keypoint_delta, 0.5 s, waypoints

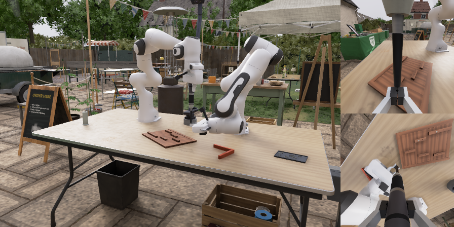R 122 177 1465, 0 100 -1, -33 1 94, 30. L 130 388 1458, -89 8 45, 45 0 89, 1. Camera 511, 0 21 98, 100 0 0

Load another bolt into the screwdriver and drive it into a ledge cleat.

R501501500485501527514500473 L500500500498500496502500504
